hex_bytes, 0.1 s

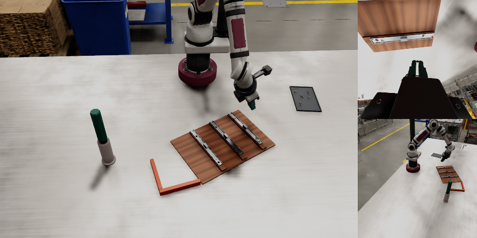R 258 741 786, 33 88 34, -42 -19 89, 6. Camera 1591, 0 72 70, 100 0 0

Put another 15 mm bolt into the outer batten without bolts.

91B7A17EF7F194B7FAFF5
